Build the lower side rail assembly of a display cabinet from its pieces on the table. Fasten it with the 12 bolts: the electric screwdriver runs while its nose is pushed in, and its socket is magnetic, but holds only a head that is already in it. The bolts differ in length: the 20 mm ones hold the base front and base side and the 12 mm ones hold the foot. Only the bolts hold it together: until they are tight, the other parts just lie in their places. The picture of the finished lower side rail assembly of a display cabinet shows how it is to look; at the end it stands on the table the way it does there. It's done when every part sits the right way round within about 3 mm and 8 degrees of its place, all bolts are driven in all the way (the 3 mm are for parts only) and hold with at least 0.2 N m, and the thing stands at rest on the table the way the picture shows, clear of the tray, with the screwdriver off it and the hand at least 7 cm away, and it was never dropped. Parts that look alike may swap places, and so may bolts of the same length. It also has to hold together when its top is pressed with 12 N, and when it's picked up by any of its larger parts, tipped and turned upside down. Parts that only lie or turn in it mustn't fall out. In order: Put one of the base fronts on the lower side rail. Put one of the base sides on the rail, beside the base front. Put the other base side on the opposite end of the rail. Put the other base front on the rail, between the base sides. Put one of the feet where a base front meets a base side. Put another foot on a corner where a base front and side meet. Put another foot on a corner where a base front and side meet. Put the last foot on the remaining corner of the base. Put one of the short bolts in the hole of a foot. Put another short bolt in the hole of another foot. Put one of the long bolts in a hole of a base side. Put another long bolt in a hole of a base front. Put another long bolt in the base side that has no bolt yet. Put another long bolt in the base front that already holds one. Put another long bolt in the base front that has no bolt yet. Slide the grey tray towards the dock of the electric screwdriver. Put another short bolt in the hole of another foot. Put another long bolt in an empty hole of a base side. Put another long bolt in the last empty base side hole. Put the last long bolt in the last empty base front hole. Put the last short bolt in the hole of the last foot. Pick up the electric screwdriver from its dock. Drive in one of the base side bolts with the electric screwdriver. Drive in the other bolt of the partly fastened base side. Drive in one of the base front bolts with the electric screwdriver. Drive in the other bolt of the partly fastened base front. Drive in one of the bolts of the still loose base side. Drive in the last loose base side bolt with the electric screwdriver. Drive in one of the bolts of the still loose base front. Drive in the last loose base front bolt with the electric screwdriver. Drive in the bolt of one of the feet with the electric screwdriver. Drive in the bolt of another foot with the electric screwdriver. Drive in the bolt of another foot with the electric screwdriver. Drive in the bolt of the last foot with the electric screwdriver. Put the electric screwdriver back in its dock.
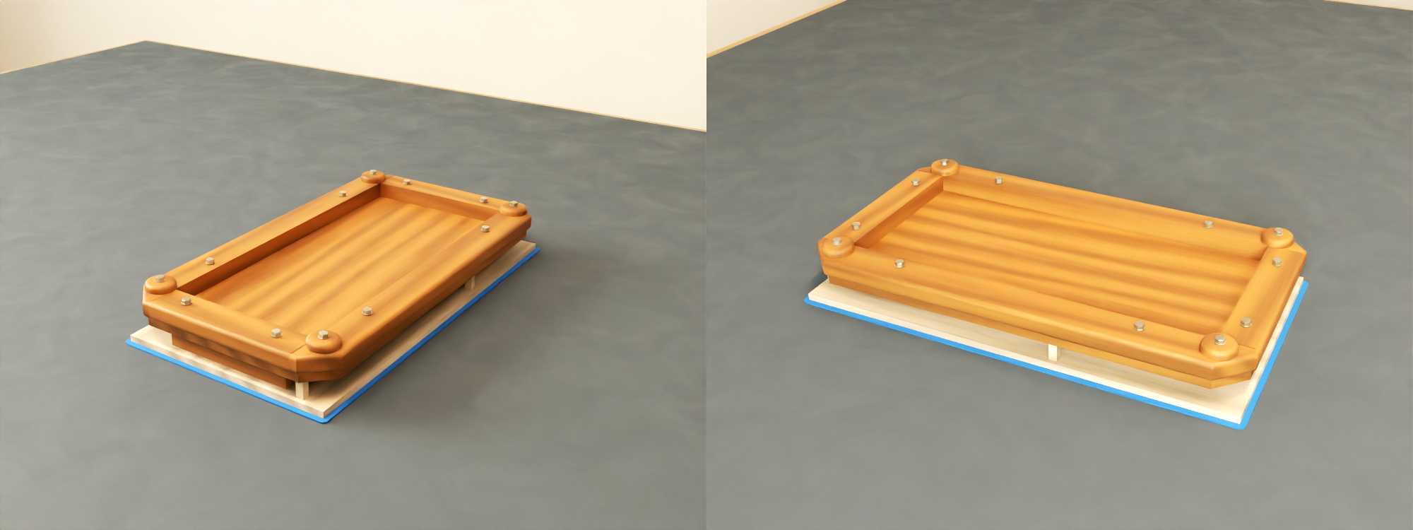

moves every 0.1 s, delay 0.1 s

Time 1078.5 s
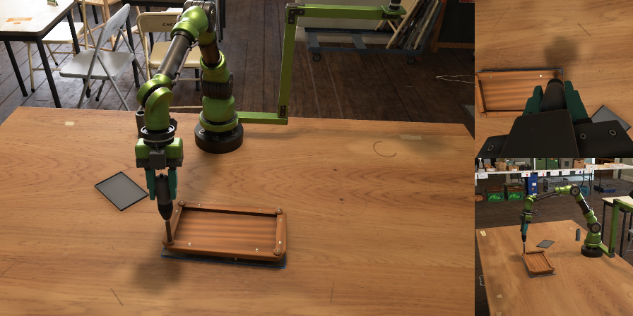C537 R461657420501597476400500496035e478585508

hold
R500504501
hold
R500504501
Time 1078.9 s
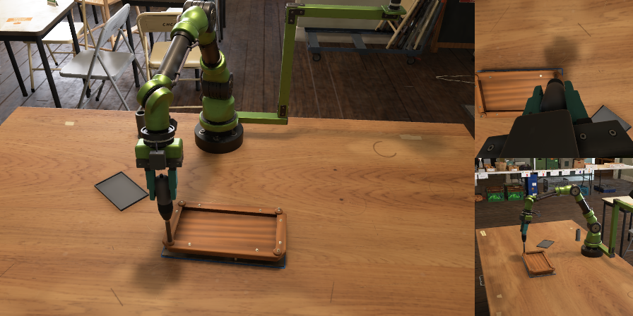C537 R461657420501597476400500496035e478585508

hold
R500504501
hold
R500504501
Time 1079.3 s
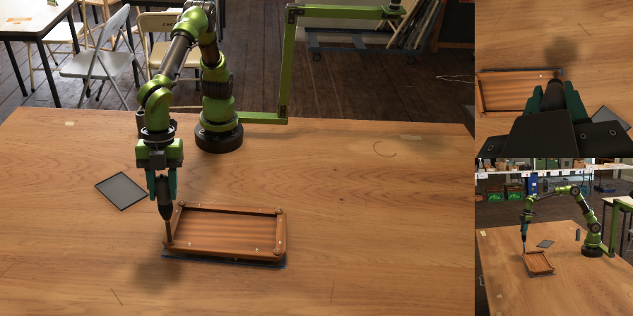C537 R461657420501597476400500496035e478585508

hold
R500504501
hold
R500504501
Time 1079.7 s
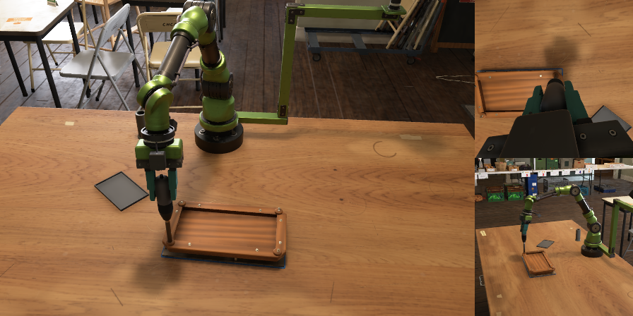C537 R461657420501597476400500495035e478585508

hold
hold
hold
hold
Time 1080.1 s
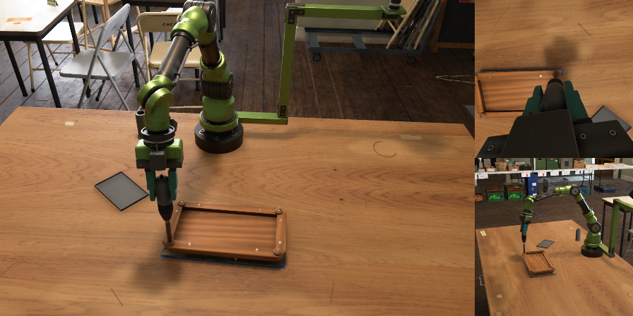C537 R461657420501597476400500496035e478585508

hold
hold
hold
hold
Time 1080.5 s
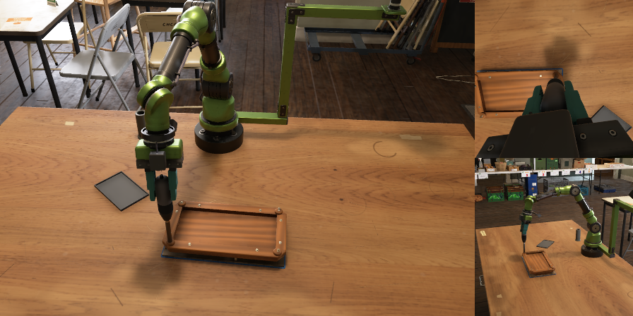C537 R461657420501597476400500496035e478585508

hold
hold
hold
hold
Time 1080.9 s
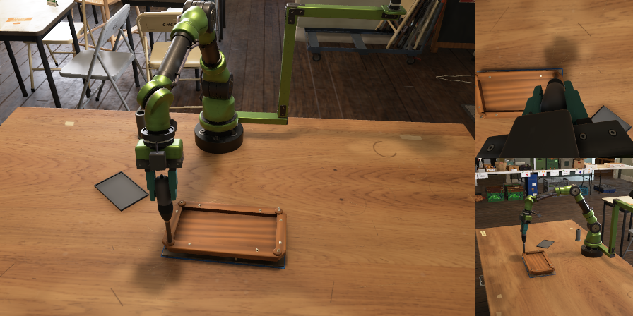C537 R461657420501597476400500496035e478585508

hold
hold
hold
hold
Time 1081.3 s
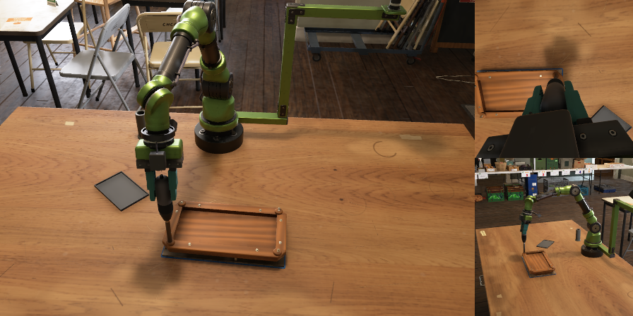C537 R461657420501597476400500496035e478585508

hold
hold
hold
hold
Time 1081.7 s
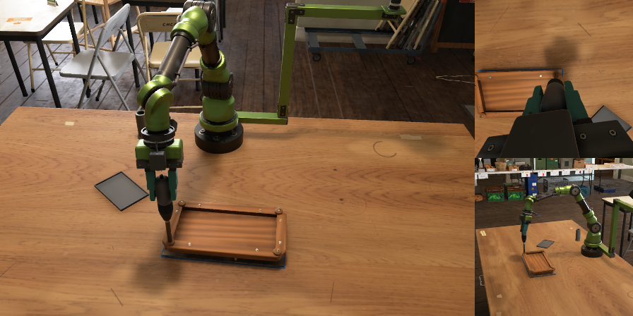C537 R461657420501597476400500496035e478585508

hold
hold
hold
hold
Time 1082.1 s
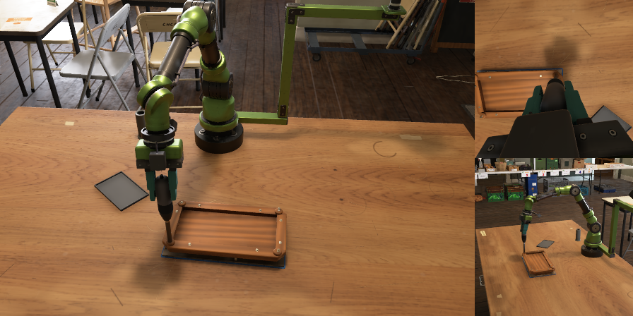C537 R461657420501597476400500496035e478585508

hold
hold
hold
hold
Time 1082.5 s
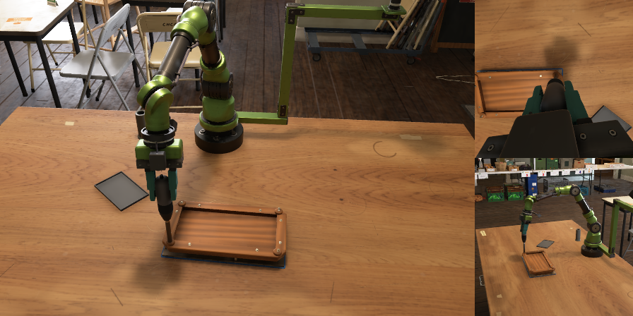C537 R461657420501597476400500496035e478585508

hold
hold
hold
hold
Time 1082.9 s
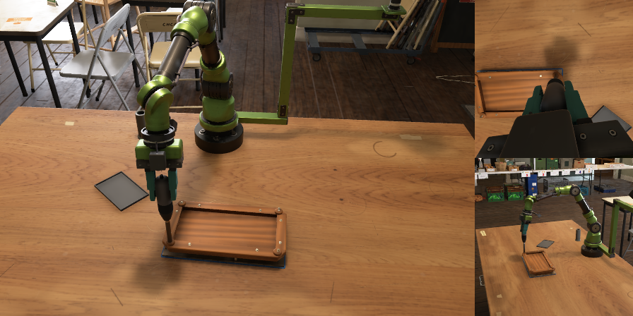C537 R461657420501597476400500496035e478585508

hold
R500504501
hold
hold
